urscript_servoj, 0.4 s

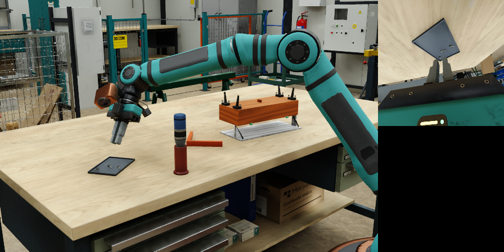R joints -37 30 76 36 72 -83, 701 640 79, -27 50 -82, -93 -35 9, 10. Camera -587 1229 505, 80 -54 -26, -57 -82 -2
servoj([-0.6479, 0.5219, 1.3227, 0.6197, 1.2597, -1.4416])
rq_move(232)

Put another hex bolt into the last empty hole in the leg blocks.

servoj([-0.6983, 0.5519, 1.3621, 0.8381, 1.1103, -1.5994])
